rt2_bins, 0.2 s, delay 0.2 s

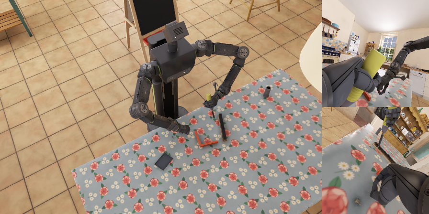R 397 -109 780, 3 10 -99, 32 94 10, 0, tips 14 33 90, 16 41 91, 5 38 53, -9 36 47, -19 35 43. L 340 83 930, -23 -91 -35, -80 38 -47, 0, tips 14 -36 101, 18 -41 105, 5 -36 101, -10 -38 103, -23 -39 91. Base. Camera 1294 -691 2513, -55 25 -80, 49 87 -6

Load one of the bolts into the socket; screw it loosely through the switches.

0 128 128 128 128 128 128 254 128 128 128 128 128 128 128 128 128 128 128 128 128 128 128 141 146 140 124 152 143 255 128 128 128 128 128 128 128 128 128 128 128 128 128 128 128 128 128 128
